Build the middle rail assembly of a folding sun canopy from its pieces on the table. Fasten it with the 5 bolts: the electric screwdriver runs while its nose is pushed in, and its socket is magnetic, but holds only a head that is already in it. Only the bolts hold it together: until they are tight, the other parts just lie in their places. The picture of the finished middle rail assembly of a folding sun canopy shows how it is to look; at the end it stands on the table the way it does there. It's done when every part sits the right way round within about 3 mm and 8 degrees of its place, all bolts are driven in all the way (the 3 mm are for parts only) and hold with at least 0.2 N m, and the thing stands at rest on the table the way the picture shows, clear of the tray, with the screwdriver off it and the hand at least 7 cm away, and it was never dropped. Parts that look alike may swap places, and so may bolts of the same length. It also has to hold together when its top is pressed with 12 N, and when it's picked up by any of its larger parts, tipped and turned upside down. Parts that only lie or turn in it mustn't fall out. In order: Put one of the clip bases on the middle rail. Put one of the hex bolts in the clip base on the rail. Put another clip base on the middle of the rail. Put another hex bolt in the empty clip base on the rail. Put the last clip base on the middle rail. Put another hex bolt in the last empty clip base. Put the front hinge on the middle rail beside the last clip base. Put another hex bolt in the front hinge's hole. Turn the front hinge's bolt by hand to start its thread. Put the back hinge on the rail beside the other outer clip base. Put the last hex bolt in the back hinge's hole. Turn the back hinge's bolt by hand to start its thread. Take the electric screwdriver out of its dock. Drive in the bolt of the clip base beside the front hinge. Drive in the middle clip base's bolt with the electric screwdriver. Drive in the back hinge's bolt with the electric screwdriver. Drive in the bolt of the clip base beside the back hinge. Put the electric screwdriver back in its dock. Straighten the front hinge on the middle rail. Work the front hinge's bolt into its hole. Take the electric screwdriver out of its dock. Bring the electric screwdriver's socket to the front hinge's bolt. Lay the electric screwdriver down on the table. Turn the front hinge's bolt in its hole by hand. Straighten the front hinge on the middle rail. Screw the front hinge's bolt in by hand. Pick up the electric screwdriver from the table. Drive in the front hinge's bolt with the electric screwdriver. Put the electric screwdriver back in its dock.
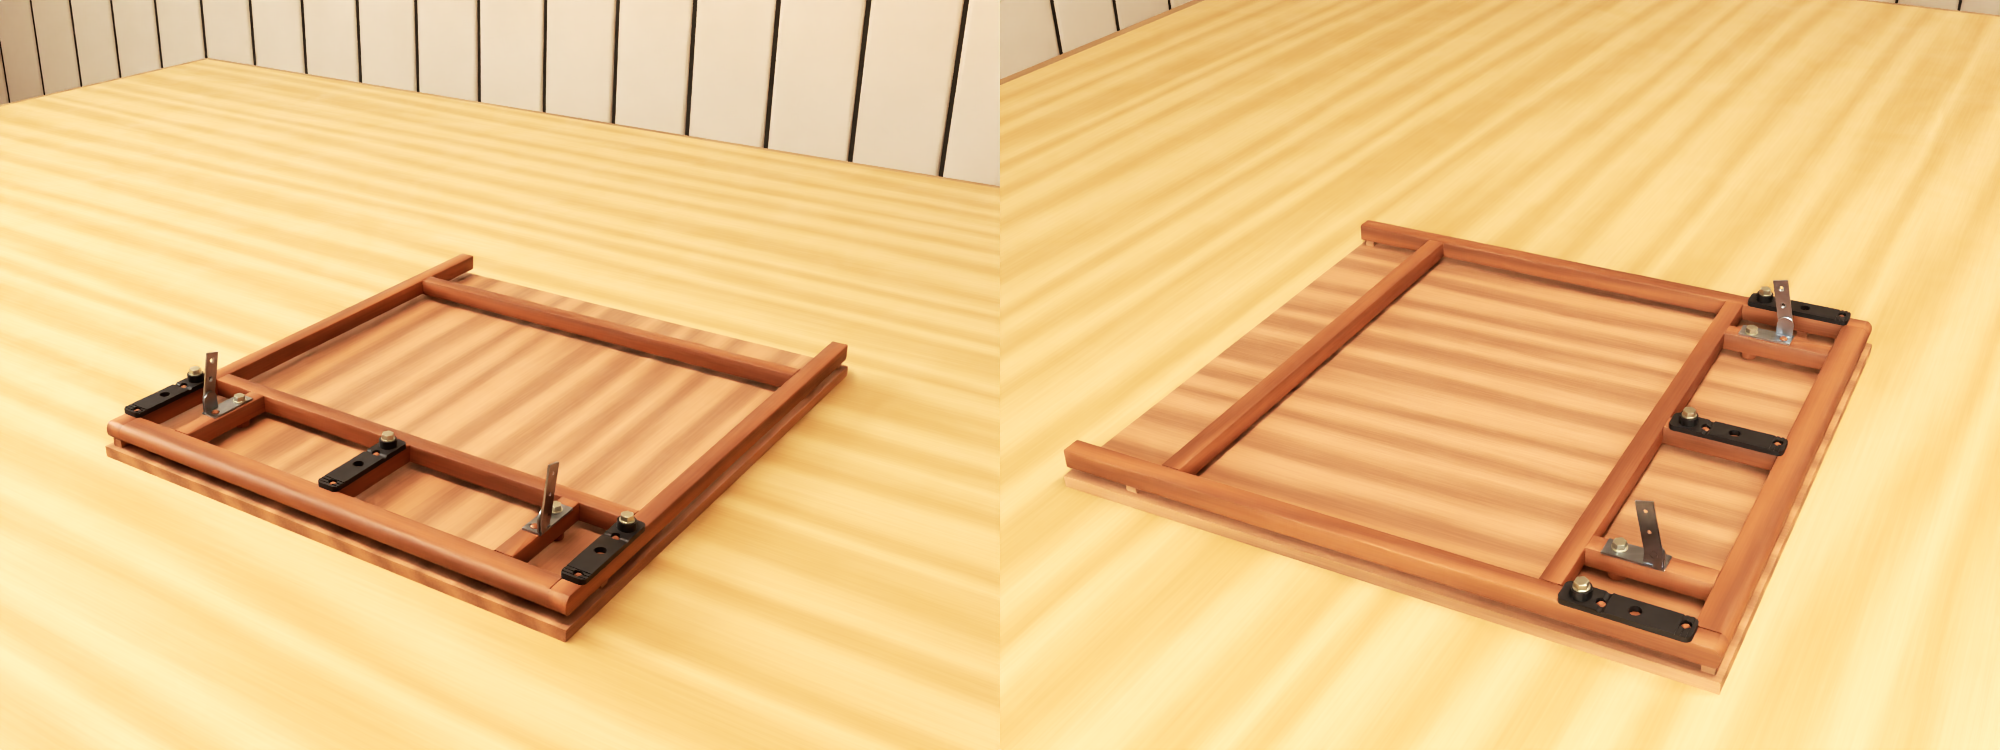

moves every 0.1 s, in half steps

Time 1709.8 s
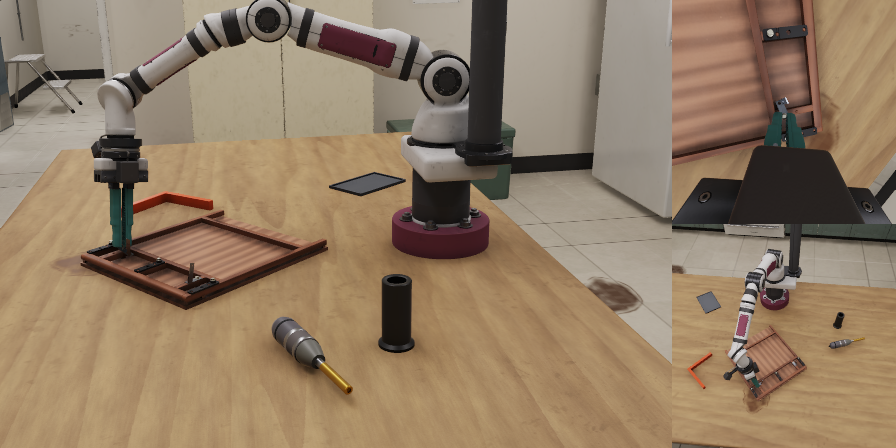C519 R409617565496597477416485448006

hold
hold
hold
R500500500500500500500
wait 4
R500500500500500500490
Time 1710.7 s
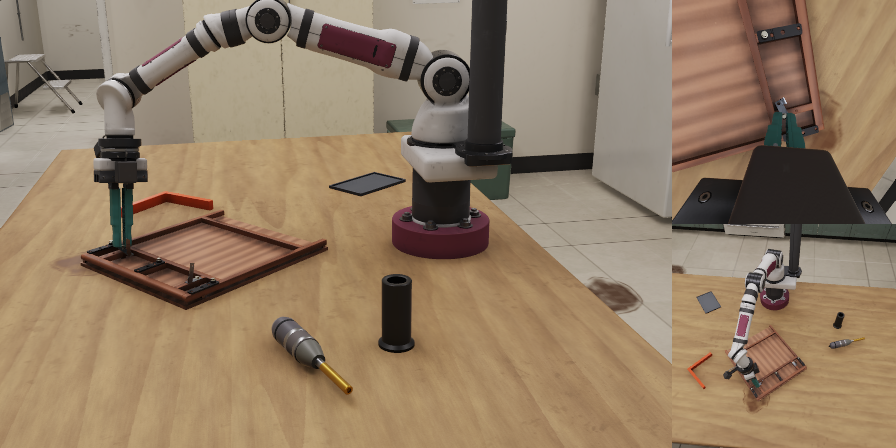C519 R409617565497597478415486450005

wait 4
R500504500
R500508498
R500512498
R501516496
R499520496
R499522496
R499524496
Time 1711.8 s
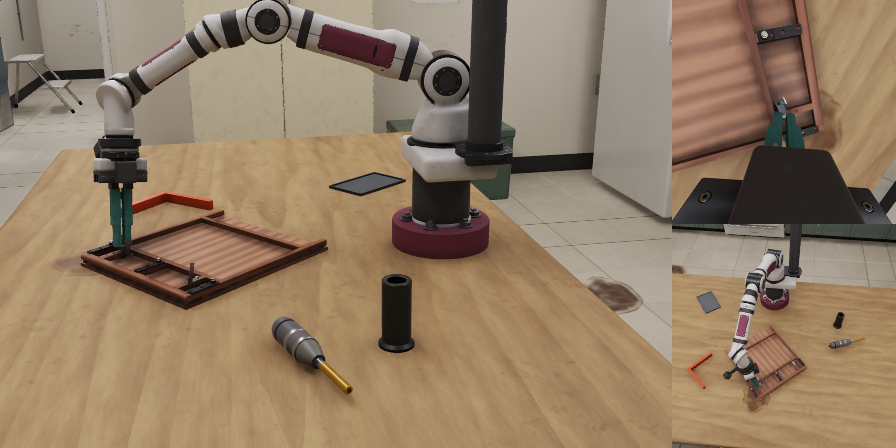C519 R409617565497597477415486450005

hold
hold
hold
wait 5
R499524496502498500500
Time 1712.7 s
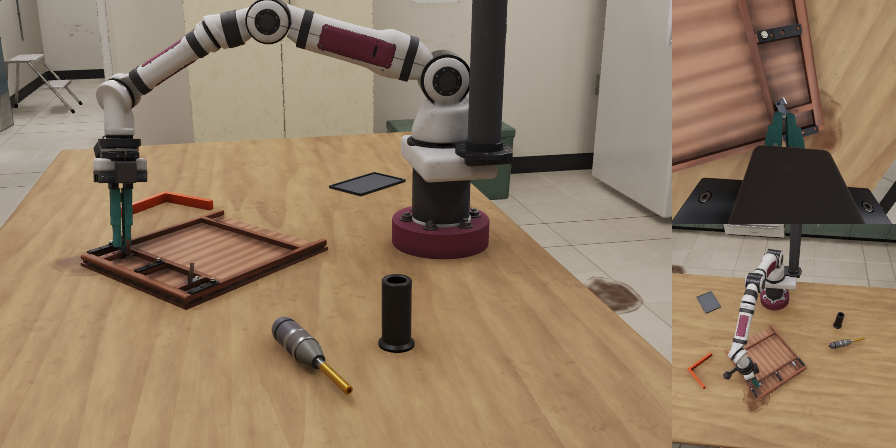C519 R409617565497597477415486450005

hold
R499524494500496502500
hold
R499522496
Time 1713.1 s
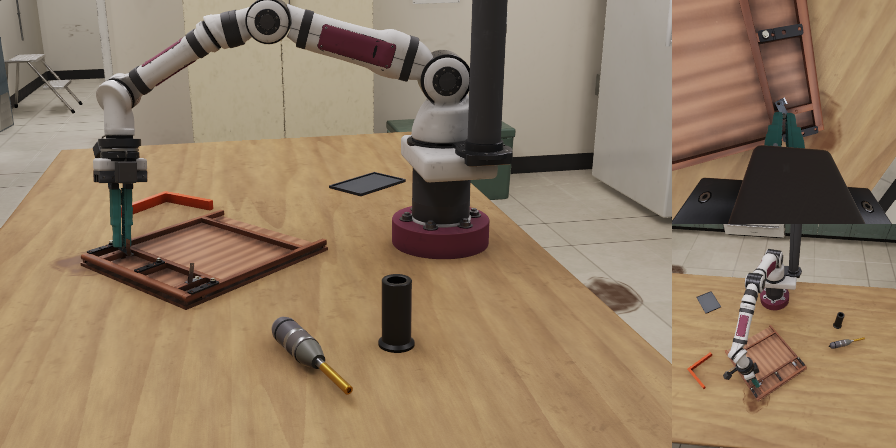C519 R409617565497597477416485448005

R499522496502498500500
R499522494502496500500
hold
R499522496500496502500
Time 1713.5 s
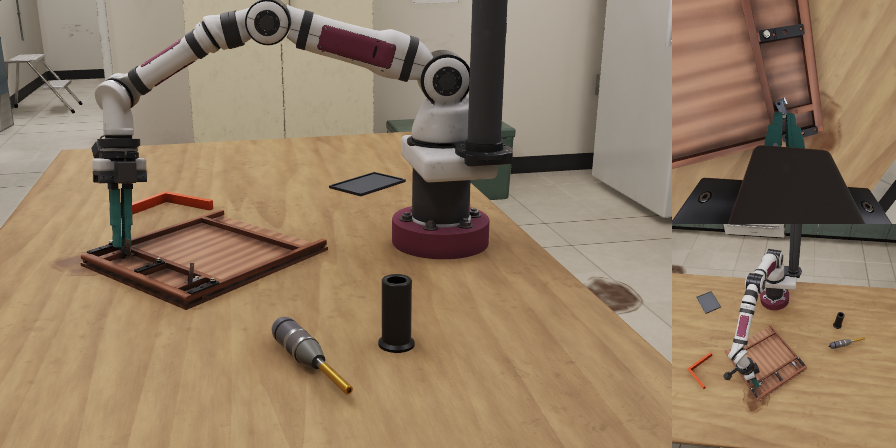C519 R409617565498598478416486447005

hold
R499524494
R499524494502498502500
R499524494502496502500
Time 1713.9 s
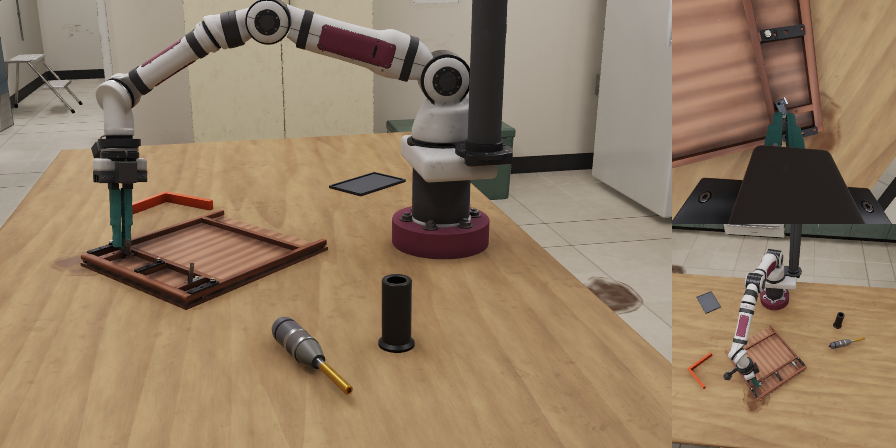C519 R409617565497597477417485446005

hold
hold
R499524494500496502500
hold
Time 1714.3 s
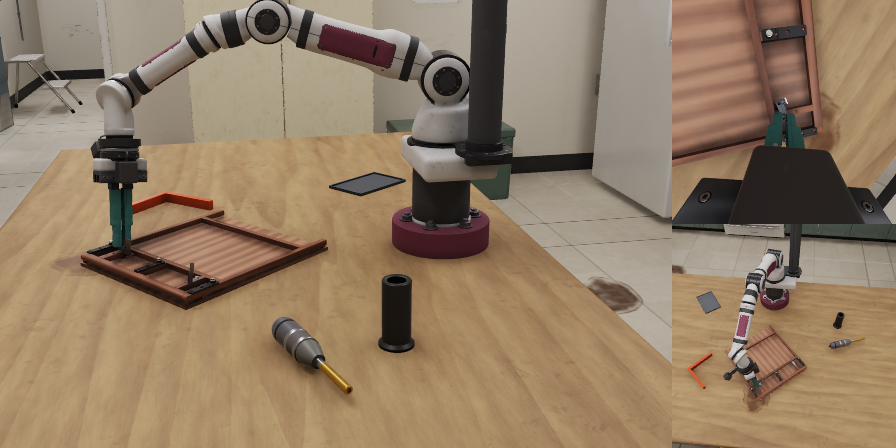C519 R409617565497597477418485445005

hold
R499524496500496500500
hold
R499524496502496502500
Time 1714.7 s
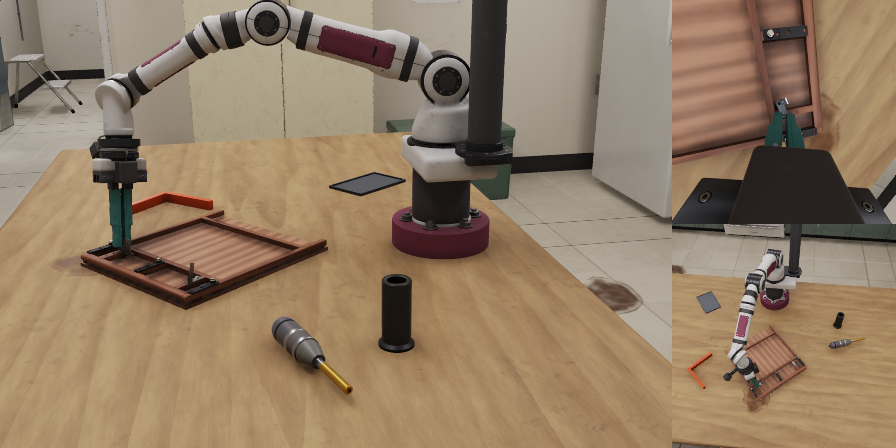C519 R409617565498597477419485444005

hold
hold
R499524496502496502500
hold
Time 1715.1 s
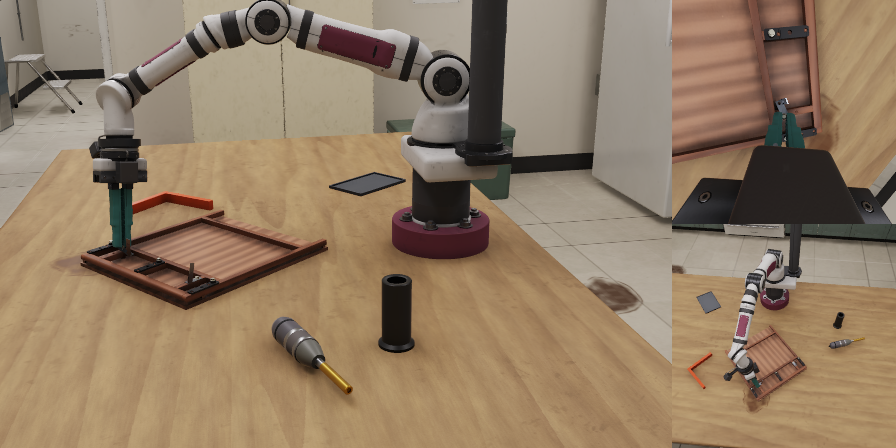C519 R409617565497597477420484442005

hold
R501524494502496500500
hold
hold
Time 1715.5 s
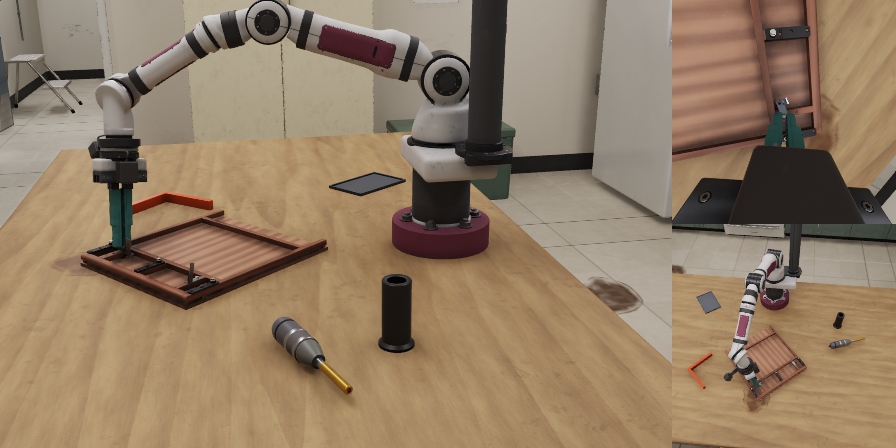C519 R409617565497597478420484442005

R499524494500496502500
hold
hold
R501524494502496502500
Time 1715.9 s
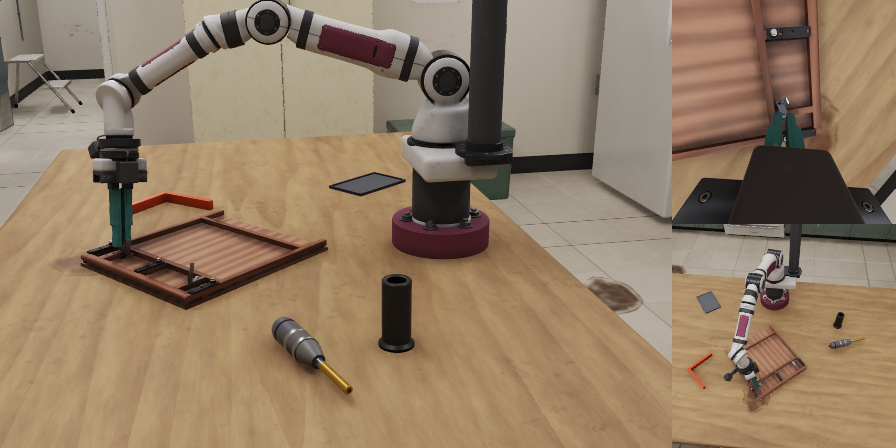C519 R409617565497597477421484441005

hold
R501522496500496500500
R501522496500496500500
hold
